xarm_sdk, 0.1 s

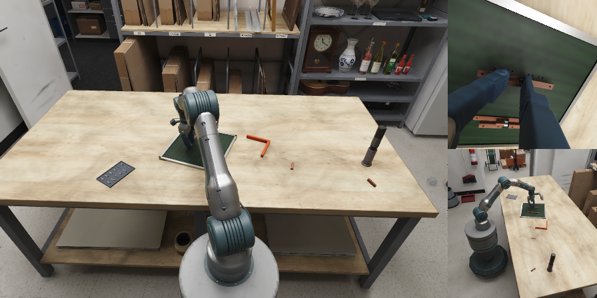R 681 209 34, 17 -6 -98, 94 -30 18, 23. Base. Camera -472 14 926, 77 2 -63, 3 -100 1
arm.set_servo_cartesian([681.4, 208.6, 33.7, 169.5, 0.4, 72.1])
arm.set_gripper_position(221)
base.move(0.0, 0.0, 0.0)

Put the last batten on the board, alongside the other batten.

arm.set_servo_cartesian([681.4, 209.0, 29.2, 169.4, 0.3, 72.1])
arm.set_gripper_position(0)
